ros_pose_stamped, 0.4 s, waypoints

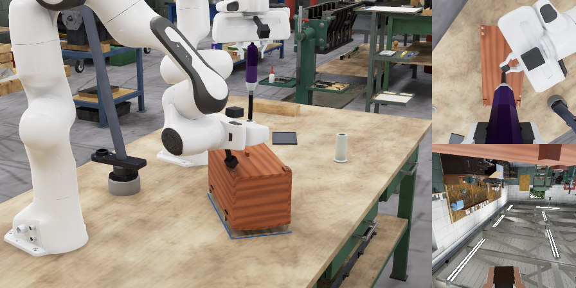R 439 -11 280, 26 96 -7, -97 26 0, 0. L 440 -3 467, 4 -4 -100, -72 -69 0, 28. Camera 1131 -1455 757, -46 83 -32, 88 48 -1
right_pose: {position: {x: 0.4388, y: -0.0110, z: 0.2803}, orientation: {x: -0.443, y: 0.581, z: 0.417, w: 0.541}}
right_gripper: {position: 0.0000}
left_pose: {position: {x: 0.4398, y: -0.0034, z: 0.4673}, orientation: {x: 0.919, y: -0.394, z: 0.026, w: 0.010}}
left_gripper: {position: 0.0278}

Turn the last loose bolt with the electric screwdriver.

right_pose: {position: {x: 0.4384, y: -0.0116, z: 0.2806}, orientation: {x: -0.445, y: 0.581, z: 0.417, w: 0.539}}
left_pose: {position: {x: 0.4400, y: -0.0037, z: 0.4681}, orientation: {x: 0.919, y: -0.393, z: 0.028, w: 0.010}}
left_gripper: {position: 0.0001}
